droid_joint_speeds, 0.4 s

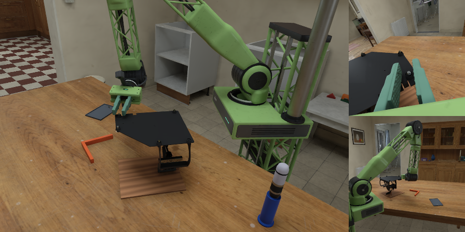R joints -2 46 143 103 81 -7, 610 247 217, 18 97 -18, 98 -19 -1, 22. Torso joints 651. Base. Camera 520 1033 643, -11 -87 -48, -99 10 5

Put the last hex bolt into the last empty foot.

[0.02, -0.05, -0.02, -0.08, -0.01, 0.01, 0.79, 0.000, 0.000, 0.000, 0.000]
